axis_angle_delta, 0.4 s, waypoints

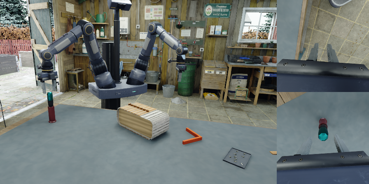R 216 -596 218, 0 0 -100, -49 87 0, 62. L 452 299 253, 0 0 -100, -85 53 0, 24. Base. Camera 1524 -759 567, -81 52 -28, 53 85 3

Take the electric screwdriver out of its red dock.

right position: -0.5 -0.1 -6.9; rotation: -0.01 0.05 -1.00 5.2
left position: 0.0 0.0 0.0; rotation: 0.96 -0.26 0.14 0.2
base: 0.0 0.0 0.0
